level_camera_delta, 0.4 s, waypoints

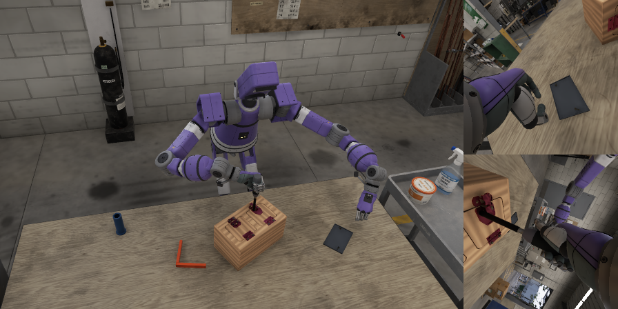R 172 1087 1026, 58 33 -74, 77 7 63, 0, tips 65 96 78, 21 30 72, 6 27 61, -12 24 57. L 627 1256 1066, 0 100 0, 41 -1 91, 7, tips 17 -31 107, 18 -63 108, 6 -43 74, -10 -40 66. Base. Camera 1386, 2 64 77, 100 -3 0

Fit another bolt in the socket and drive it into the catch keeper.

R499476500500500500500t500499502i500499496m499502498r500502496 L500500500500500500501t500500500i500500500m500500500r500500499 B500500500
